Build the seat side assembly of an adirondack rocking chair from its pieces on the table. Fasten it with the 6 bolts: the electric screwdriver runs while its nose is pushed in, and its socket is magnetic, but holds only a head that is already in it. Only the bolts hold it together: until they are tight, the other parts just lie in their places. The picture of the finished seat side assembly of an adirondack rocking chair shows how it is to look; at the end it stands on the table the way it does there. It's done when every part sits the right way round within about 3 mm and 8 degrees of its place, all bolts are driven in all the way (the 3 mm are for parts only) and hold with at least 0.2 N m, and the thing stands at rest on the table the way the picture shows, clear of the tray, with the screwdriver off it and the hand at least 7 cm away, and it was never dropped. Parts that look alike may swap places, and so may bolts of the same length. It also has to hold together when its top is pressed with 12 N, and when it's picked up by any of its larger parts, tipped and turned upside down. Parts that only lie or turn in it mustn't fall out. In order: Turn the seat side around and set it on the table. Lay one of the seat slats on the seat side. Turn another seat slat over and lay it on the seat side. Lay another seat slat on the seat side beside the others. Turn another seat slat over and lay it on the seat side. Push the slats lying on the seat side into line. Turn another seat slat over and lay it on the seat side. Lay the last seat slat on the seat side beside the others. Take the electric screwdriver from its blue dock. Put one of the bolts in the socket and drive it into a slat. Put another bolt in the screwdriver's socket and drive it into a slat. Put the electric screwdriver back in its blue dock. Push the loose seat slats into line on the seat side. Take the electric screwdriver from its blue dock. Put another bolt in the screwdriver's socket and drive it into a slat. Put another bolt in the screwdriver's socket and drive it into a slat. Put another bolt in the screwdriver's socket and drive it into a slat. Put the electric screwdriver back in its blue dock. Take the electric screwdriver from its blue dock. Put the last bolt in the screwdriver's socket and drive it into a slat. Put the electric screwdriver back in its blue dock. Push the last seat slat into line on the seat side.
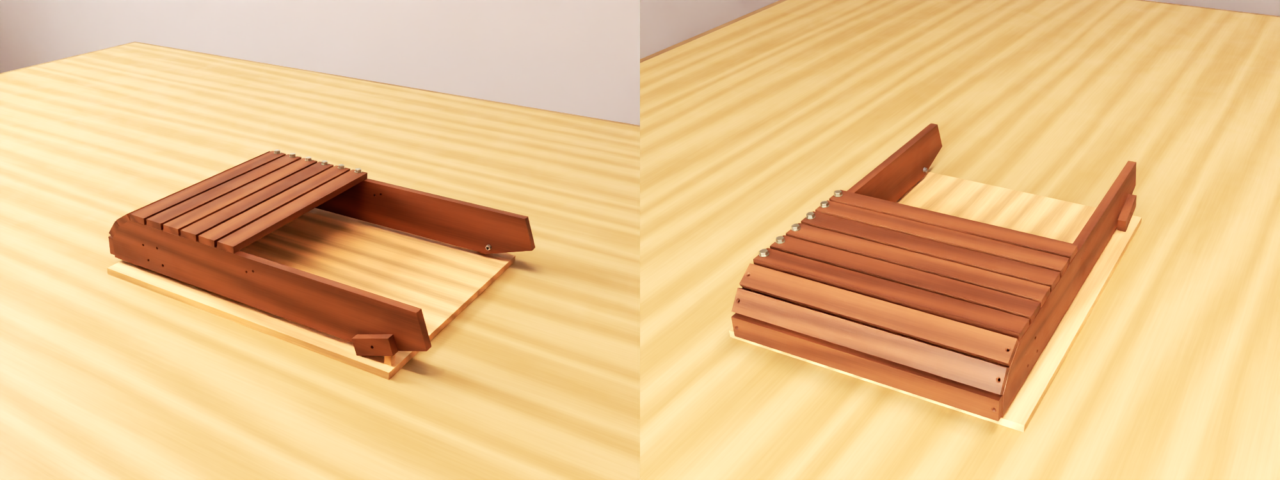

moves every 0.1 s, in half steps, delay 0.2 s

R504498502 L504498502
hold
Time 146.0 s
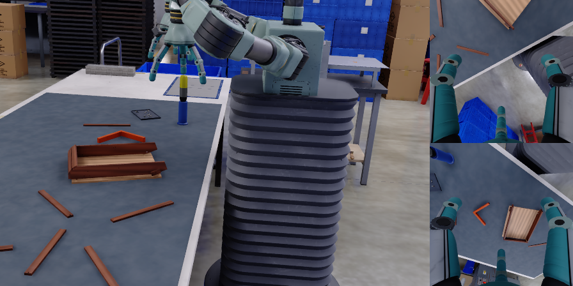C520 R464577693500600500492500400142t500418647i571541647m429541647e490534756 L477576594501600500508500600142t500582647i571459647m429459647e504538533

hold
L501496502
R501498502
hold
hold
hold
L504498502
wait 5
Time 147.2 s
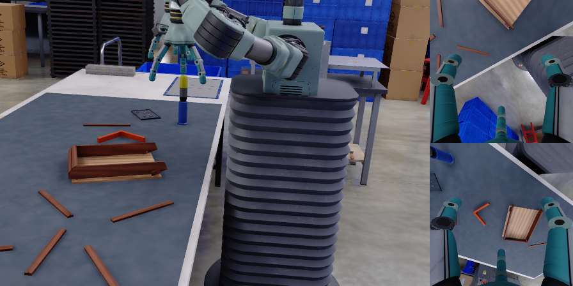C520 R464577693500600500492500400142t500418647i571541647m429541647e490534756 L477576594501600500508500600142t500582647i571459647m429459647e504538533

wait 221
R504504502 L501504502
R504518502 L501518502e497522503
R504538502e499542498 L501538502e497542503
R501558502e499564498 L504558502e497562503
R501570502e500574497 L503568503e497574503
R501572502e500578497 L503572503e498576504
R503570500e500574497 L501568502e498574504
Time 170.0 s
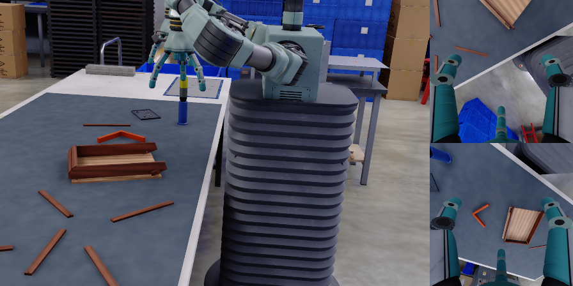C520 R464585693500600500492500400142t500418647i571541647m429541647e490542756 L477584594501600500508500600142t500582647i571459647m429459647e504545533

R504558502e503564497 L503558500e500564503
R504542502 L503542500
hold
hold
hold
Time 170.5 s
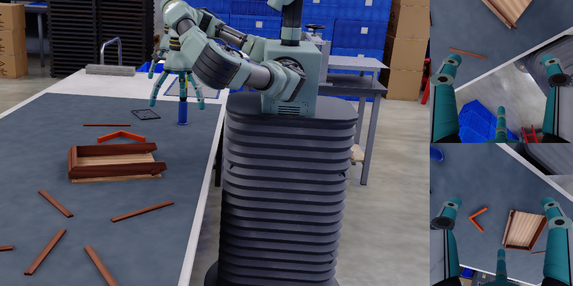C520 R464596693500600500492500400142t500418647i571541647m429541647e490553756 L477595594501600500508500600142t500582647i571459647m429459647e504557533

hold
R501500502
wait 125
Lt500505497i505497497m495497497
Lt500515491i513492492m487492492
Lt500522485i520488486m480488486
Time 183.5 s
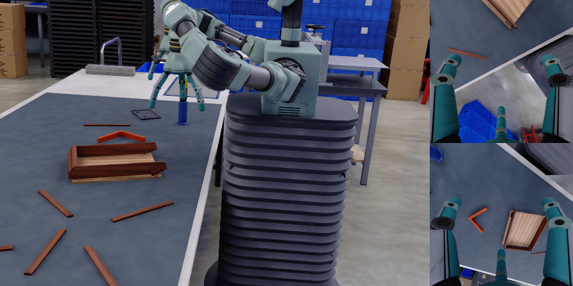C520 R464596693500600500492500400142t500418647i571541647m429541647e489553756 L477595594501600500508500600142t500583646i572459646m428459646e504557533

Lt500523483i520488484m480488484
hold
Lt500506494
hold
hold
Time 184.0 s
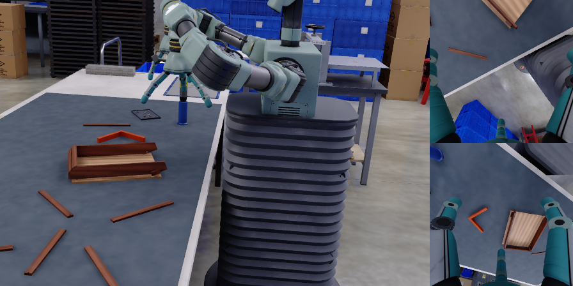C520 R464596693500600500492500400142t500418647i571541647m429541647e489553756 L477595594501600500508500600142t500609627i594445630m406445630e504557533

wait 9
R506498508 L498500504t500495505i495503504m505503504
R511500520 L490504510500498500500
R521502542 L477516519500494500500t500488510i490506508m510506508
R533504566 L460530530500492500500t500496502i494504504m506504504
R546506589 L446546541500488500500t500488506i483510510m517510510
R557504608 L430558554498486501500t500475510i465520513m535520513
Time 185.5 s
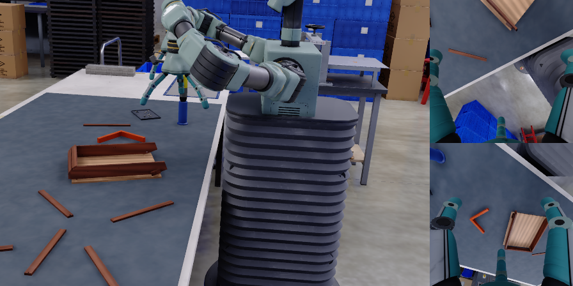C520 R466597698500600500492500400142t500418647i571541647m429541647e492554761 L474598596501600500505500600142t500599635i586450636m414450636e501558534

R564504623 L420568560498482501500t500472512i462522512m538522512
R567508631 L412572566498482501500t500478509i472516507m528516507
R565510630 L409574566501480502500t500516495i523487491m477487491
R560508621 L408576564501482502500t500523492i533481489m467481489
R548504600 L408576564501480502500
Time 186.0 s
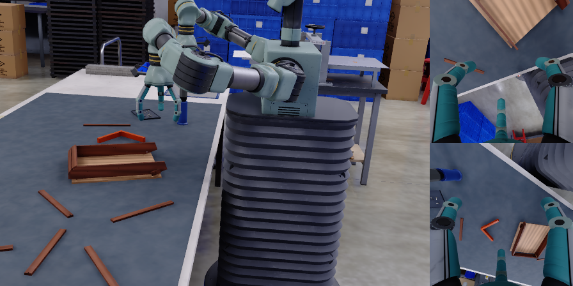C520 R477599721499600500492500400142t500418647i571541647m429541647e509557781 L458611607501600499494501600115t500575647i553469649m447469649e488564545

R536500576 L408574564500482503500
R523500548 L408570567500480503500t500503498
L408568567500482503500
R506498508 L411564565501482502500
L422558556501484502500t500499500
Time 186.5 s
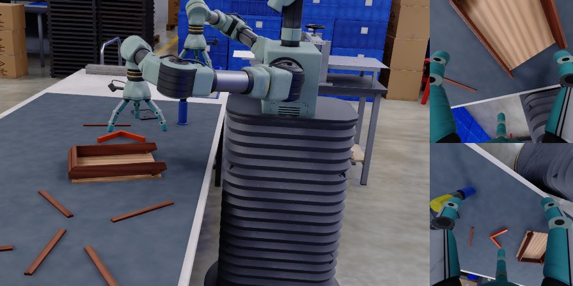C520 R484599736500600500492500400142t500418647i571541647m429541647e523560791 L440625620501600500481501598142t500597638i583452638m417452638e477572561

L436546544501486502500
L451534532500490503500
L470520520
hold
hold
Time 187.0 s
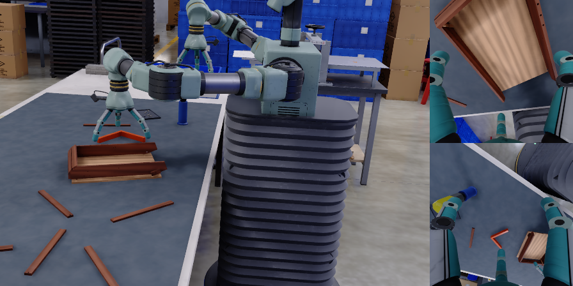C520 R484599736500600500492500400142t500418647i571541647m429541647e524560791 L427635629501600500473501596142t500596638i583452638m417452638e470577574

L500498500
hold
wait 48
L502502499
L500512497
L498528494
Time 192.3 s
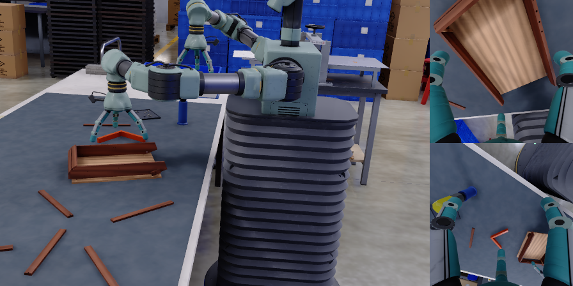C520 R484599736500600500492500400142t500418647i571541647m429541647e524560791 L426636629500600500472501596142t500596638i583452638m417452638e470577575

L495548491
L493566488
L493576485e503558503
L494580487
L498578491
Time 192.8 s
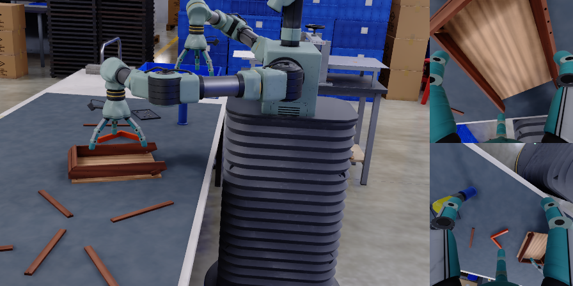C520 R484599736500600500492500400142t500418647i571541647m429541647e524559791 L424645628501600500472501596142t500596638i583452638m417452638e470583575

L501574494
L503566497
L502554496t500506495i505497495m495497495
L505540496t500513489i513493490m488493490
L505528496
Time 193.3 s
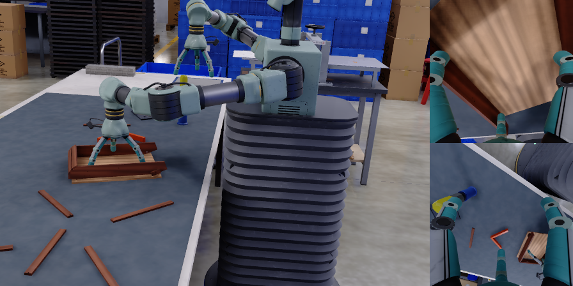C520 R484600736500600500492500400142t500418647i571541647m429541647e524559791 L424660627501600500472501596142t500597637i584451638m416451638e471593576

L506520498
L503516497m496498497
L504512499502496499500
L504510499502488499500
L508506501502476499500
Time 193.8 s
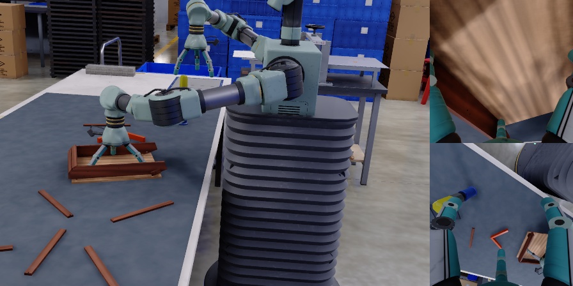C520 R484599736500600500492500400142t500418647i571541647m429541647e524559791 L424665627500600500472501596142t500608627i596445628m406446630e472596576

L510504500500464500500
L513502497500454500500i499498500
L515500496501446502500
L516498497501442502500
L518500501500440500500t500504497i500495497
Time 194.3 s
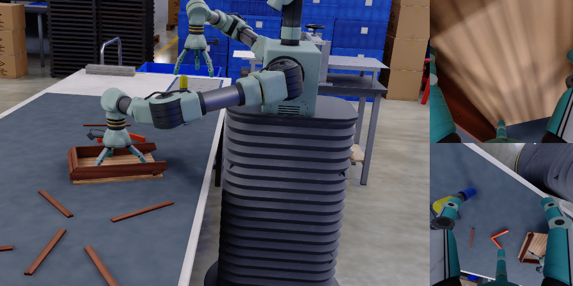C520 R484599737500600500492500400142t500418647i571541647m429541647e524559791 L426666627501600500452500588142t500606629i595449631m405445629e472598575

L518498503500438500500t500505496i501493496
L518498503500438500500t500507495i502492495
L518498503500438500500t500508494i503490494
L518498503500438500500t500510493i504488493
L519498505502438499500t500511492i504486492
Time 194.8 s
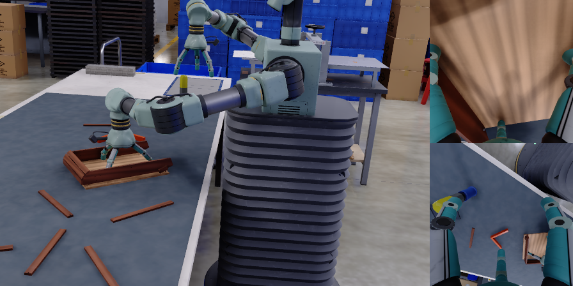C520 R484599737500600500492500400142t500418647i571541647m429541647e524559791 L429666628500600500423500564142t500604631i594453632m405445629e473601574

L519498505502436499500t500511491i505485490e504526502
L521498506502436499500t500512489i506484488
L519500508502436499500t500513488i506482487
L519498508502438499500t500514488i507482486
L520498509502438499500t500515487i508481484
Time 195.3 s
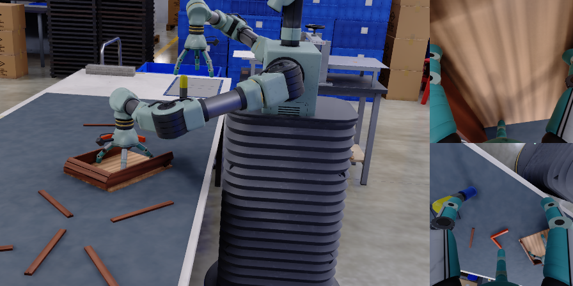C520 R484600736500600500492500400142t500418647i571541647m429541647e524560791 L432666629500600500404500529142t500604631i593453634m405445629e474604573

L520500512501440502500t500516486i509480482
L521500514501438502500t500517485i510479480e503510503
L521500516501440502500t500517484i512478477
L522500518503440500500t500518483i512478476
L522500521503440500500i513477474e501506507
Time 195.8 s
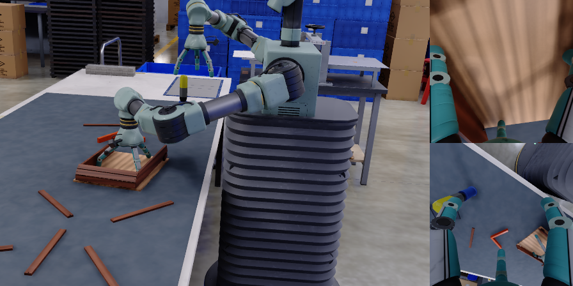C520 R484599736500600500492500400142t500418647i571541647m429541647e524560791 L435666631501600499401500489142t500604631i592453636m405445629e475606574

L520500522503440500500t500519483i514477472
L519500523501440502500t500519482i515476469e498502510
L517500525503438503500t500520482i513476471e497502513
L519500526501438502500t500520481i512476472
L519500526503438503500t500521480i510477474
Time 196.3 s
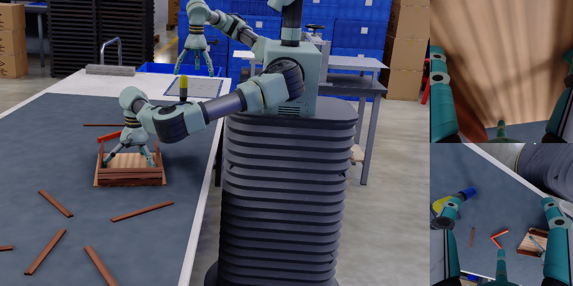C520 R484600736500600500492500400142t500418647i571541647m429541647e524560791 L439666635501600499412500453142t500604631i592453636m405445629e474607575

L517500530501440502500i509477475e495508519
L514502533503440503500t500522478i508477475
L511502535503440503500i507476475e493504526
L509502536503438503500t500523477i507476475e493502526
L507500538501438504500i507476475
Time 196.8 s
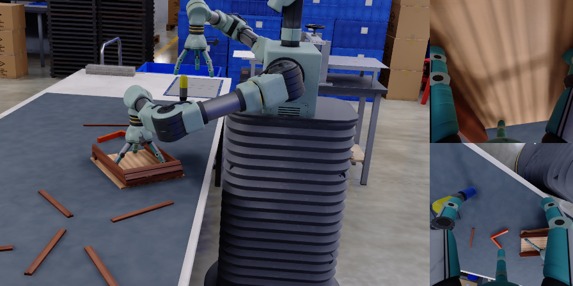C520 R484600736500600500492500400142t500418647i571541647m429541647e524560791 L442666641502600499437500423142t500604630i591452636m405445629e473607579

L505500537501438504500i508475474e492500532
L501500540501438504500i508475474
L497500541499438506500i508474473e492500538
L496500542499440506500i508475473e492496540
L495502538499446506500i509475473
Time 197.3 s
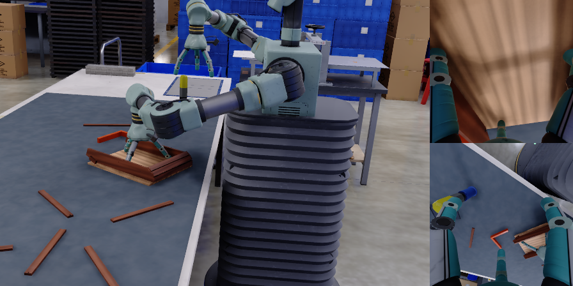C520 R484599736500600500492500400142t500418647i571541647m429541647e524559791 L443666648503600500471501404142t500604630i588450637m405445629e472607585

L497502531499454506500i508476473
L496502521499466506500i509477474
L499502511498478504500t500522478i509479474
Li509480474
Li510480475
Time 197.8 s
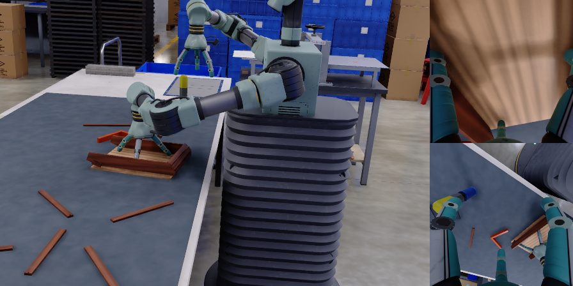C520 R484599736500600500492500400142t500418647i571541647m429541647e524559791 L442666654502600500496500400142t500605630i588446636m405445629e471606590

L498502501i510481475
Li510481475
Lt500521478i510481475
Li510481475
Li510482475
Li510482475
Li510483475
Li510483476
Li510483476
Li510483476
Li510483476
L501500502500498503500i510483476
L503498500500502503500i510484476
L503488500500506503500i511484476
L504476499500510503500i511484476
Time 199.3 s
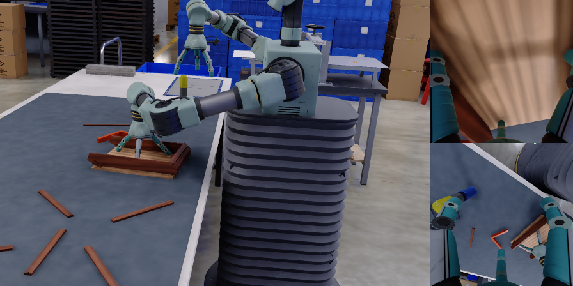C520 R484599736500600500492500400142t500418647i571541647m429541647e524559791 L442666654502600500497500400142t500605630i589447635m405445629e471607590

L503460497500510503500t500522479i512485476
L502444496i511486477
L500436497i507492483
L502430499i505495487
L502418499t500515482i505496487m499497498
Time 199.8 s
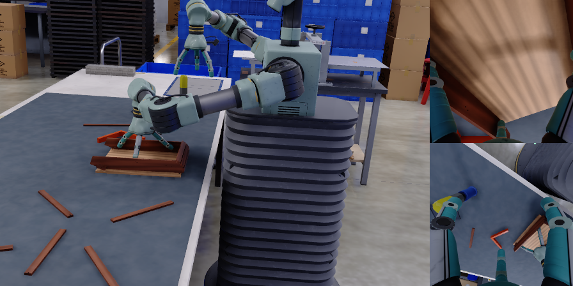C520 R484599737500600500492500400142t500418647i571541647m429541647e524559791 L442661654501600500492500400142t500611626i595435625m405447630e470602589

L502406499t500514483i506497487m498496498
L502394499i506498487m498496497
L501386502i506500488
L501400502t500508491i505501490m500498498
L501422502t500501498i499507503m500500498
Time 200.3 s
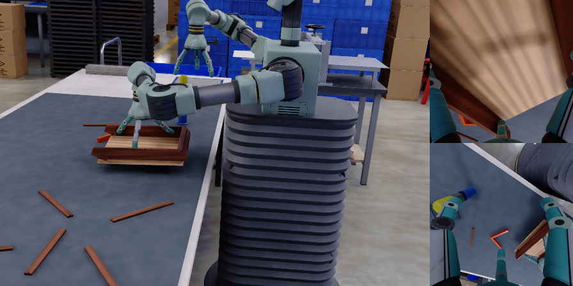C520 R484599736500600500492500400142t500418647i571541647m429541647e524559791 L442644654500600500492500400142t500611626i598434621m404444628e467590589

L500452500t500499500i497509508
Li496509507m497500497
hold
Lt500501500i500502500m497499496
hold
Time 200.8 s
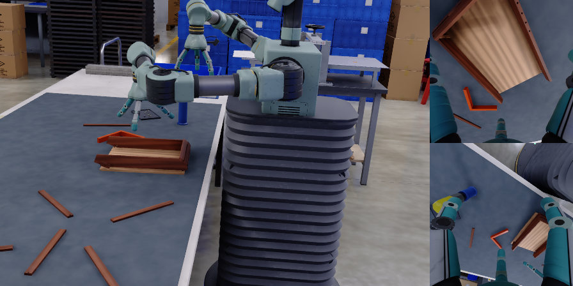C520 R484599737500600500492500400142t500418647i571541647m429541647e524559791 L441632654501600500492500400142t500608627i594444630m408446632e467583590

hold
hold
hold
Li504498495
Li504498495
Li504498495
L503496497i504498495
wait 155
Lt500499500i503498496m497498496
Lt500495505i499500500m501500500
Lt500486512i491505507m509505507
Lt500478517i483509511m517509511
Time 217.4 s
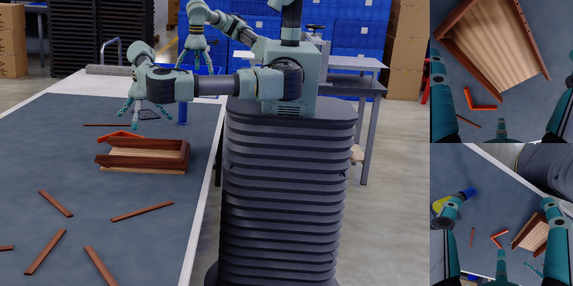C520 R484599736500600500492500400142t500418647i571541647m429541647e524559791 L441632654501600500492500400142t500608628i591447634m409447634e467583590

Lt500478515i483510510m517510510
Lt500485509
hold
hold
Lt500499500
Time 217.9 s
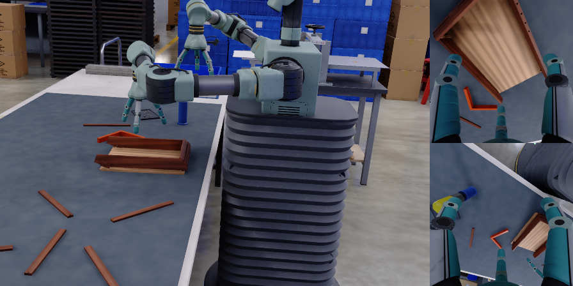C520 R484599736500600500492500400142t500418647i571541647m429541647e524559791 L441632654501600500492500400142t500583647i570459647m430459647e467583590

hold
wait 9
L504500492500506500500t500495500i496502500m504502500
L505500481500516500500
L508502462500534500500t500488500i490506500m510506500
L511502440500556500500t500496501i496503501m504503501
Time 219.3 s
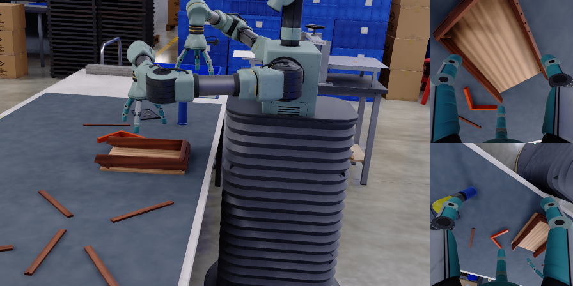C520 R484599737500600500492500400142t500418647i571541647m429541647e524559791 L442632654501600500491500400142t500579647i569460647m431460647e467583589

L516506418501580502500t500488503i485509504m516509504
L521506396500602500500t500477502i470518502m531518502
L525510382500616500500t500476502i468518501m532518501
L529510374500622500500t500472498i464521494m536521494
L529512371500624500500t500479494i474515488m526515488
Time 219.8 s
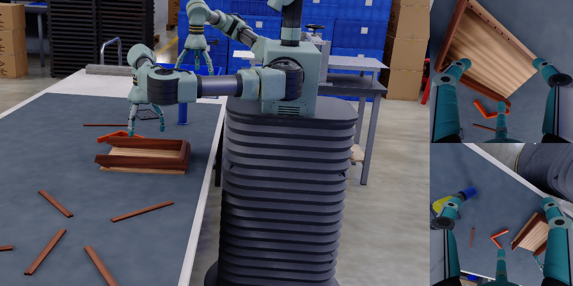C520 R484599736500600500492500400142t500418647i571541647m429541647e524559791 L444633641500600500447500415092t500558650i546474651m455474651e471580573

L526512371500626500500t500474490i476514485m524514485
L524512370500626500500t500486494i491505493m508505493
L522512371500626500500t500511501i522487505m477487505
L524512370500626500500t500510499i517490496m482490496
L526512373500628500500t500509496i517490499m483490499
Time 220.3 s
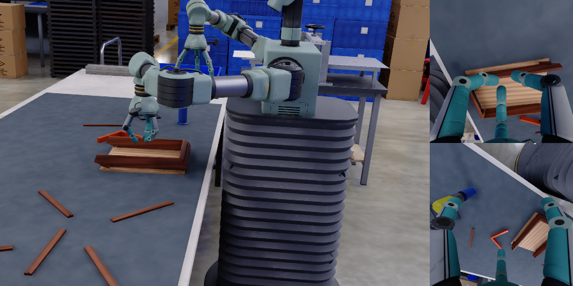C520 R484599736500600500492500400142t500418647i571541647m429541647e524559791 L449636616500600500401500483017t500525641i511494637m489494637e482576551

L529512371500628500500t500495490i501499491m500500491
L530514372500628500500t500495491
L532514371500626500500m502501496
L533512373498626501500t500496497i498501498m502501498
R503498500 L530512372498626501500t500497501i497502498m504502498
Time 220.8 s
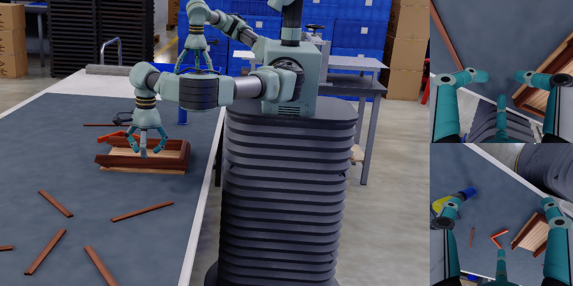C520 R484599736500600500492500400142t500418647i571541647m429541647e524559791 L454639591500600501423500564045t500531634i527484634m474485634e499573533

L530512375498628501500t500498503i488507494m512507494
L528512382499622498500t500491499i480512488m520511488
L525508395499610498500t500485493i478513485m522512485
L520506414500590500500t500501498i507496505m493496505
L514504435500568500500i515491509m485491509
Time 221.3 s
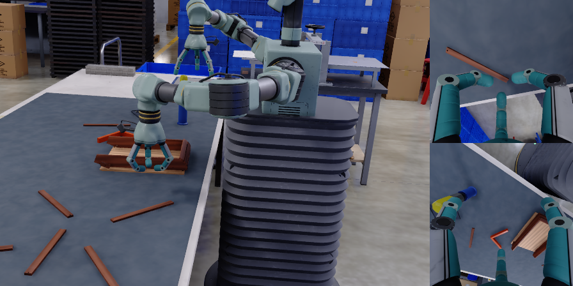C520 R484599736500600500492500400142t500418647i571541647m429541647e524559791 L460642566501600501496499600019t500524634i513493626m488493625e516573522

L509502457500546500500i516490510
L505500478m491495504
hold
hold
hold
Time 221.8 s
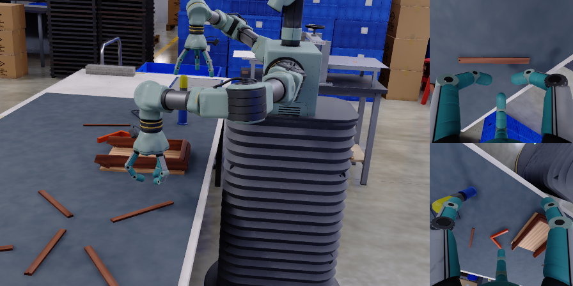C520 R484599736500600500492500400142t500418647i571541647m429541647e524559791 L462643555501600501535499594038t500527633i523487632m477486632e522574519

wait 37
L501502502
L498512504
L492530509498500501500
L486550514
L484568515498498501500
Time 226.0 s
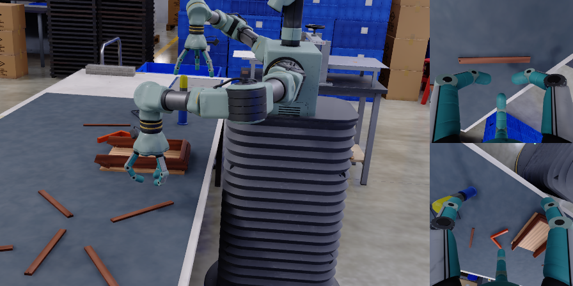C520 R484599736500600500492500400142t500418647i571541647m429541647e524559791 L462644555501600501535499594039t500528633i524486633m476486633e521575520

L484580513
L489580509
L495574504
L501560502
L503546500
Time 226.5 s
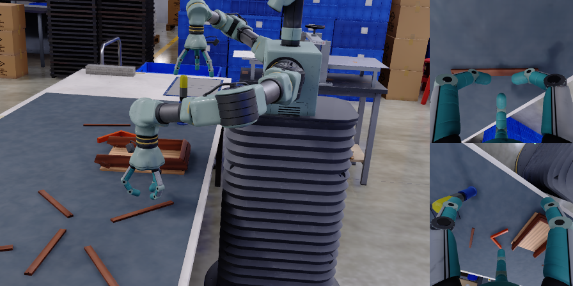C520 R484599736500600500492500400142t500418647i571541647m429541647e524559791 L459658557501600500534500594039t500528633i524486633m476486633e515579522

L503530500
L501518502
hold
hold
hold
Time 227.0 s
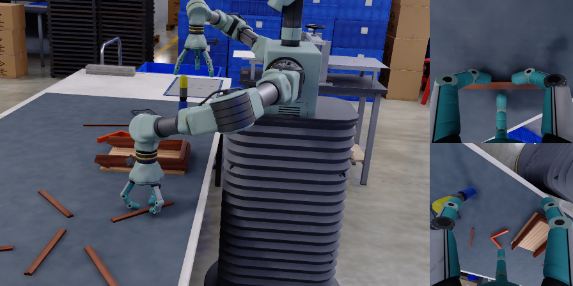C520 R484599736500600500492500400142t500418647i571541647m429541647e524559791 L459666558501600500534500594039t500528633i524486633m476486633e514582523

Lt500494500i496502500m505503500
hold
Li496502500
Lt500498499i497502499m502501499
Lt500498499i496502498m503502498
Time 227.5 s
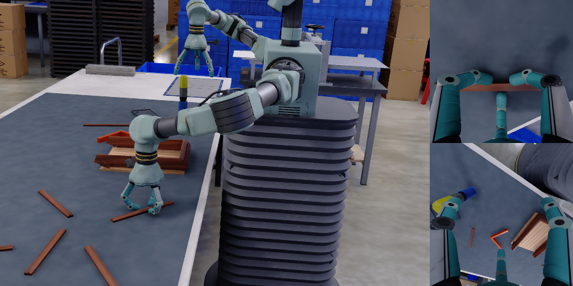C520 R484599736500600500492500400142t500418647i571541647m429541647e524559791 L459667558501600500534500594030t500522633i520488633m480489633e514582523

Lt500498499m503502498
hold
Lt500498499i498501499m502501499
Lt500498499i498501499m502501499
hold
Lt500498500i498501500
L501496502m503501500
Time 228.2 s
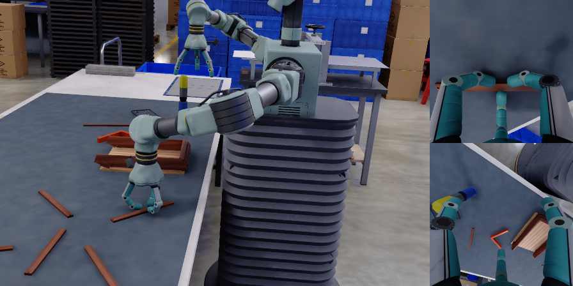C520 R484599736500600500492500400142t500418647i571541647m429541647e524559791 L459667558501600500534500594022t500519631i516490631m483490631e514582523

Li498501500
Lt500498499m503502499
L503496500i498501499
hold
hold
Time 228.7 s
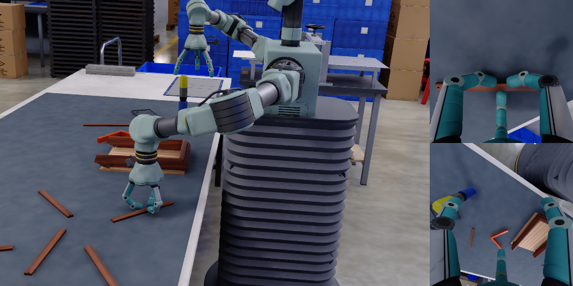C520 R484599736500600500492500400142t500418647i571541647m429541647e524559791 L459666558501600500534500594021t500518632i515492631m483490632e514582523

hold
Lm504502499
hold
Lt500498500
Lm504502498
